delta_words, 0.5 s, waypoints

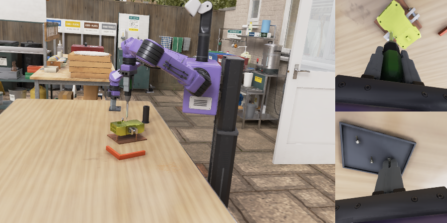R -333 544 2069, -4 100 -3, 53 0 -85, 2. L -178 306 1572, 0 100 0, -32 0 -95, 32. Base. Camera 1320, 2 25 97, 100 -7 0

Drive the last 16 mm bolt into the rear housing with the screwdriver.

R down 1 tipaway 0 open 2 L down 7 close 6 B500500499
